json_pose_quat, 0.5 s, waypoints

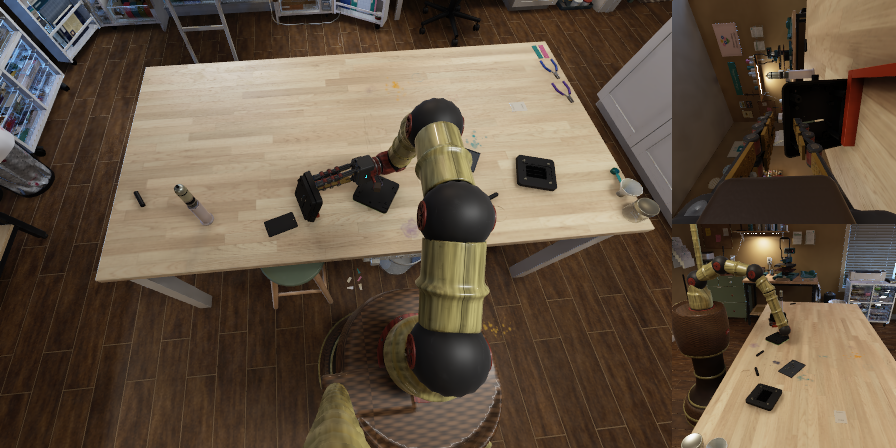R 566 187 125, -29 96 4, -1 4 -100, 30. Base. Camera 41 186 958, 41 -4 -91, -9 -100 0
{"arm": {"position": [0.566, 0.187, 0.125], "rotation": [0.713, -0.686, -0.102, 0.105], "gripper": 0.030}, "base": [0.000, 0.000, 0.000]}

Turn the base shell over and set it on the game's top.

{"arm": {"position": [0.563, 0.195, 0.127], "rotation": [0.712, -0.685, -0.107, 0.110]}, "base": [0.000, -0.001, 0.000]}
